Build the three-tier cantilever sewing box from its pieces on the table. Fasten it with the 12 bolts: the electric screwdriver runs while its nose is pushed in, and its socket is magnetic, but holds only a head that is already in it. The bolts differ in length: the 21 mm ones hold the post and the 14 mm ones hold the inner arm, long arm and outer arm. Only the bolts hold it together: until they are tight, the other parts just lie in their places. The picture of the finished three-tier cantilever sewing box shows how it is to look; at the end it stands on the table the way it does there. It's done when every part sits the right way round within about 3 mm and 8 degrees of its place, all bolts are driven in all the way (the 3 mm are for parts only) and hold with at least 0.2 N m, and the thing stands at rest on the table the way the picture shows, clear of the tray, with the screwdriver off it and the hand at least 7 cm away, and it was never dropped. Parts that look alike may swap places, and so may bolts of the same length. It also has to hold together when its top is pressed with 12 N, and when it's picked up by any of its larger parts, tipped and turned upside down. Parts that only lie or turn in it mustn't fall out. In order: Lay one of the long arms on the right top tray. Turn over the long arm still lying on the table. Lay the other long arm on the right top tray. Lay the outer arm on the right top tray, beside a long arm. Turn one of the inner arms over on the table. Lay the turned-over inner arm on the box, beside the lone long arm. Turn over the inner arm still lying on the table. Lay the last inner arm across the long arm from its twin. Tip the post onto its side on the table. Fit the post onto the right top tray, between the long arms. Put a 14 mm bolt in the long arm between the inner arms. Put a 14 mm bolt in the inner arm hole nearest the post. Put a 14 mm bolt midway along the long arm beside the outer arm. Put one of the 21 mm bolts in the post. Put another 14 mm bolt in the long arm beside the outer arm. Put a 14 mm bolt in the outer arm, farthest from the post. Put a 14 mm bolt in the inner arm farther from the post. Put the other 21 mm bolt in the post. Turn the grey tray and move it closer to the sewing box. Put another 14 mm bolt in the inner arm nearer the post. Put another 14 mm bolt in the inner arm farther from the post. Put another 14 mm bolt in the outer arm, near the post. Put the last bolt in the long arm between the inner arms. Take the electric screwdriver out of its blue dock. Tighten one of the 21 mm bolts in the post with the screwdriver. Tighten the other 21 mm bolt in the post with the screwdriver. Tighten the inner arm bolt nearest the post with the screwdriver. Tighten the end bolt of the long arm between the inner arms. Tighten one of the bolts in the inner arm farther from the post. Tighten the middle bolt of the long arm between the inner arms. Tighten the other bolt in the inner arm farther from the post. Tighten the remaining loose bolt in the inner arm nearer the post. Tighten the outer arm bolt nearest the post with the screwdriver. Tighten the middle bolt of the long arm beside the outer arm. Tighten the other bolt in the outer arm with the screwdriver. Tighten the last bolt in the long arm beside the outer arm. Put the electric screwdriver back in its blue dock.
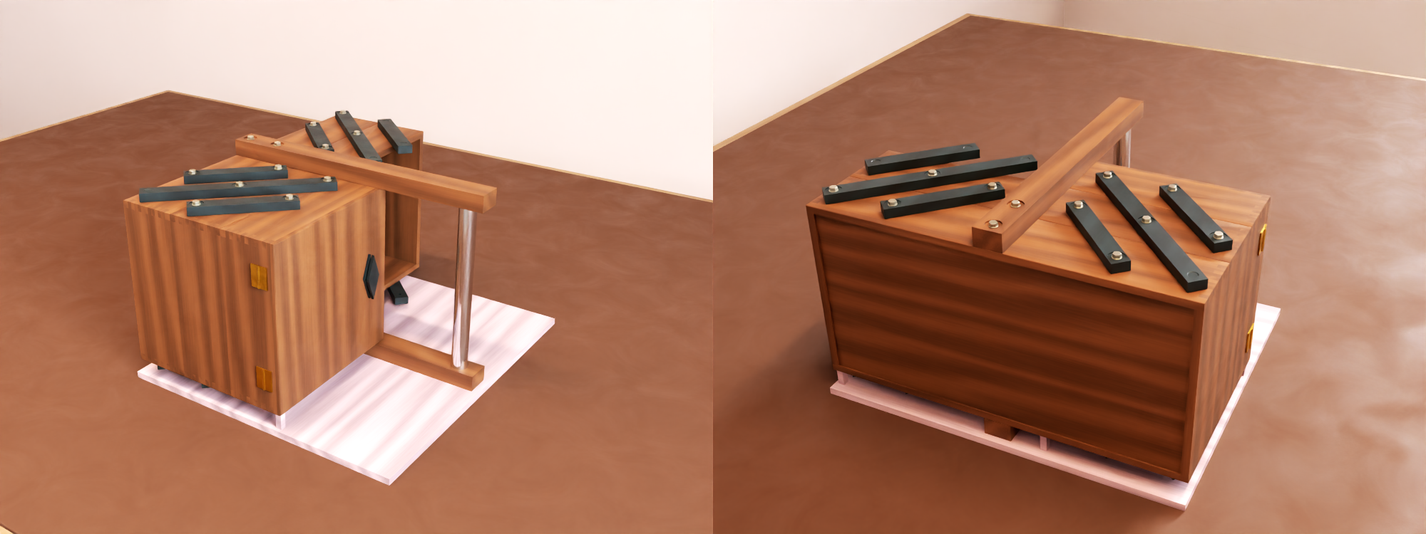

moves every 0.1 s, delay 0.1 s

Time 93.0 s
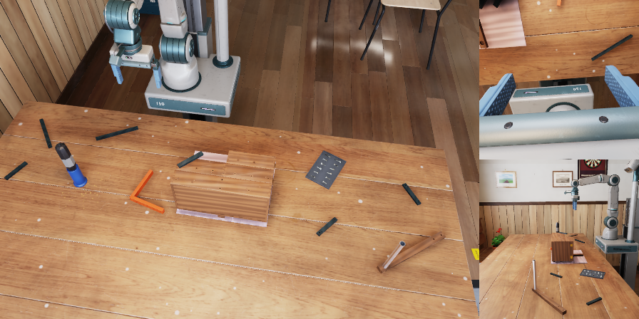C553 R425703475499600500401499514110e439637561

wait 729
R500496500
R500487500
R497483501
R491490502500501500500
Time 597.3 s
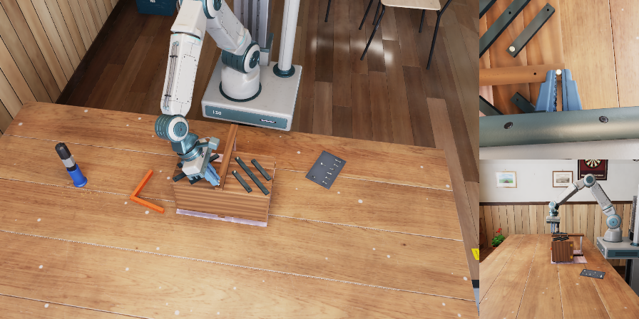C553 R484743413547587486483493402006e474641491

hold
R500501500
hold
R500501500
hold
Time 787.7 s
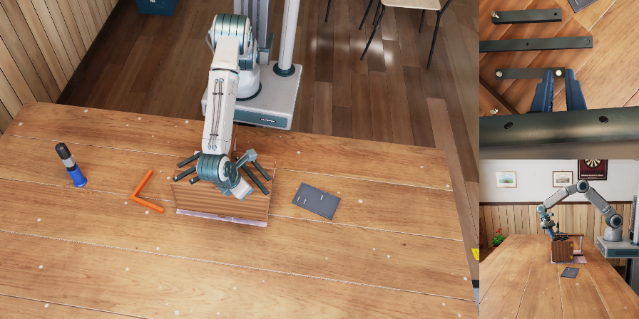C553 R506747410538588530561500421013e494652468

R499486501
R505478502499500501500
R515475505497499504500
R528478511494496508500
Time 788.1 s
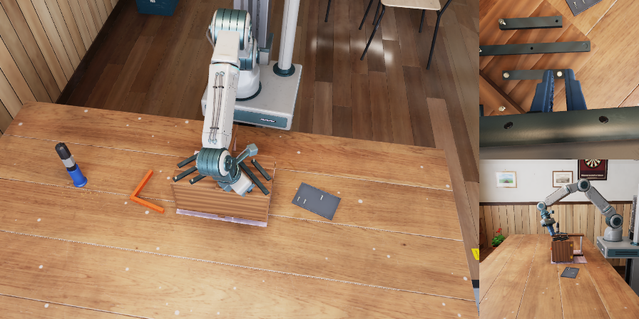C553 R507741411537588529561500421013e494650471

R538482515490494512500
R545488518488493514500
R548492520486492515500
R548496521486492515500
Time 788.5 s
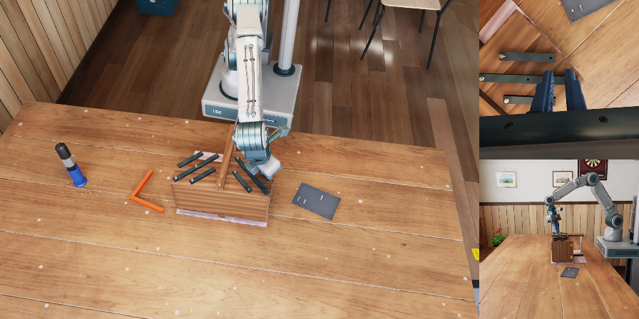C553 R523735417520596518568500426013e504640483

R546498522486492515500
R545502522485493515500
R545505523485492514500
R545508524485492513500
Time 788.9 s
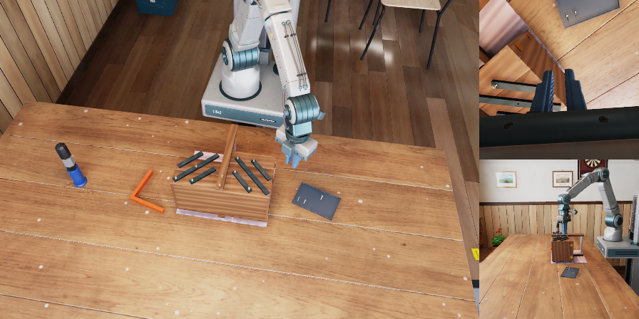C553 R541735426498600498575500434013e514633497

R544511525484492513500e527497524
R542516525483493512500
R541520525483493512500
R537526523483493512500
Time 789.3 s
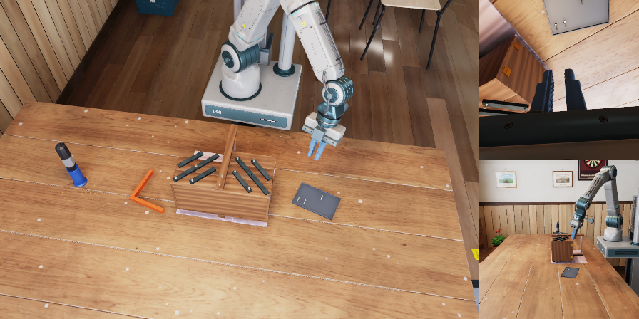C553 R558740436483595475582500443013e525632507

R534533520483492511500
R529539516483492510500
R523543511482492510500
R516547505482493510500e565536516
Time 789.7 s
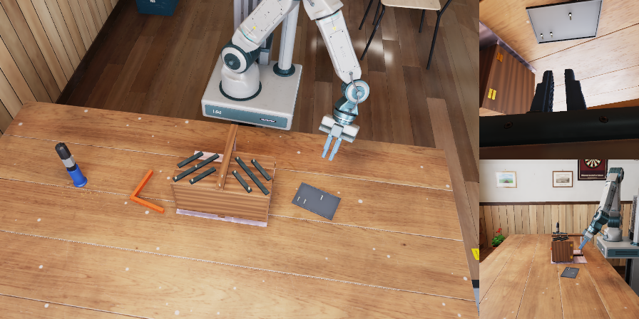C553 R571754443473583451588500452013e542637511

R511549498482493509500
R505548493483493508500
R502544490484494506500
R499537489488495504500
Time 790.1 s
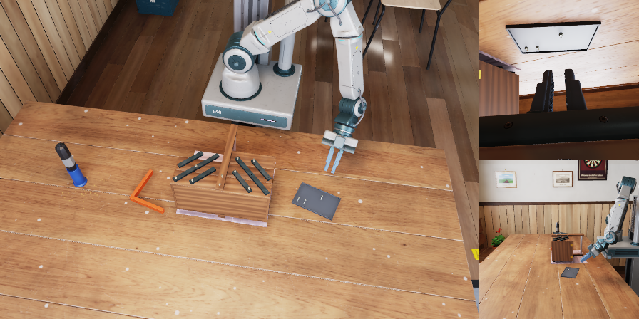C553 R575773442470565430592501461013e568654517

R497530489493497502500
R496523490497499501500
R497517493
R499510496
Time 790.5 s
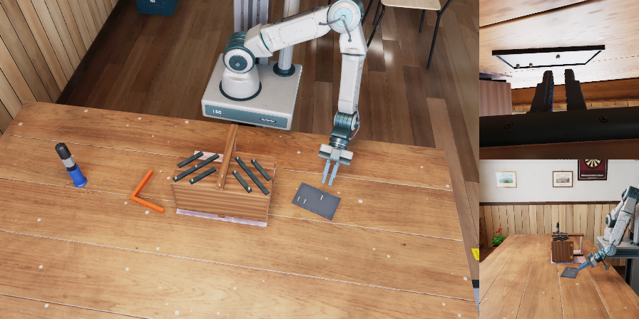C553 R575785438471557423593500465013e581672520

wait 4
R499500500
hold
hold
hold
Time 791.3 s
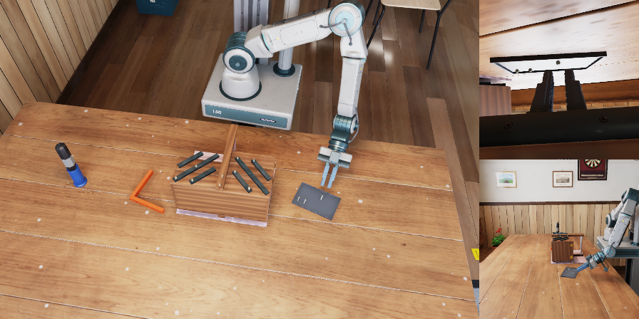C553 R574787437471557423593500464013e582673519

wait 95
R499501497500501500500
R495504489500502500500
R492506483500503500500
R492508482500503501500
R494508487
